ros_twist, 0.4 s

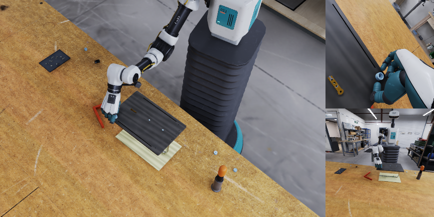R 576 -284 172, 1 1 -100, 97 26 1, 19, tips 17 22 106, 17 68 107, 6 43 73, -10 40 65, -21 39 59. Base. Camera 1413 330 1703, -53 -24 -81, -47 88 5

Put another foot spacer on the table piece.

twist: {linear: {x: 0.003, y: -0.011, z: 0.061}, angular: {x: 0.00, y: 0.00, z: 0.00}}
gripper: {position: 0.013}
thumb: {thumb_x: 0.000, thumb_y: 0.006, thumb_z: 0.001}
index: {index_x: -0.001, index_y: 0.001, index_z: 0.001}
middle: {middle_x: 0.000, middle_y: 0.000, middle_z: 0.001}
ring: {ring_x: -0.001, ring_y: 0.001, ring_z: 0.000}
little: {little_x: 0.000, little_y: 0.000, little_z: 0.001}
cmd_vel: {linear: {x: 0.000, y: 0.000}, angular: {z: 0.000}}
